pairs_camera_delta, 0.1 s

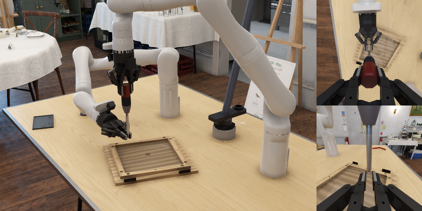R -128 111 1622, 63 40 -66, -77 25 -58, 14. L -119 -64 1536, 3 93 37, 80 -24 55, 32. Camera 821, -2 -93 -37

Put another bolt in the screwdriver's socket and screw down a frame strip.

R: position x=-7 y=-5 z=+7 | L: position x=+0 y=-1 z=-1 grip=-10
